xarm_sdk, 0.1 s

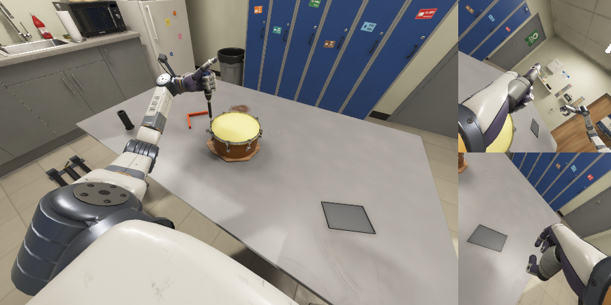R 470 -339 263, 1 0 -100, 97 25 1, 10, tips 18 29 107, 18 65 107, 7 43 74, -10 40 66, -21 39 60. L 563 384 324, -26 -96 8, -96 24 -15, 0, tips 66 -95 80, 21 -35 66, 5 -32 62, -11 -31 63, -27 -37 69. Base. Head 32 48. Camera 117 43 559, 57 36 -74, 54 -84 0
right.set_servo_cartesian([470.3, -339.4, 262.7, 179.5, 0.4, 104.8])
right.set_gripper_position(91)
right.move_thumb(17.7, 28.8, 106.7)
right.move_index(17.5, 65.1, 107.3)
right.move_middle(6.6, 43.2, 74.0)
right.move_ring(-9.9, 40.3, 66.3)
right.move_little(-21.2, 39.4, 59.9)
left.set_servo_cartesian([563.0, 383.7, 324.3, -60.4, -80.3, 135.8])
left.set_gripper_position(0)
left.move_thumb(65.8, -94.8, 79.9)
left.move_index(21.4, -35.2, 66.2)
left.move_middle(5.0, -32.2, 62.4)
left.move_ring(-11.0, -30.9, 62.7)
left.move_little(-27.1, -36.9, 69.3)
base.move(0.0, 0.0, 0.0)
head.move(32.4, 47.6)

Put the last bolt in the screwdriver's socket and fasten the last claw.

right.set_servo_cartesian([470.1, -339.6, 262.6, 179.5, 0.3, 104.8])
right.set_gripper_position(98)
right.move_thumb(17.6, 28.7, 106.7)
right.move_index(17.3, 64.6, 106.6)
right.move_middle(6.6, 43.3, 74.2)
right.move_ring(-10.0, 40.1, 66.0)
right.move_little(-20.7, 39.1, 59.2)
left.set_servo_cartesian([563.0, 383.7, 322.2, -62.0, -80.4, 137.3])
left.move_thumb(64.4, -95.5, 80.0)
left.move_index(21.6, -35.9, 63.3)
left.move_middle(4.9, -35.5, 57.0)
left.move_ring(-11.4, -34.4, 58.0)
left.move_little(-27.4, -38.2, 66.8)
base.move(0.0, -0.1, 0.0)
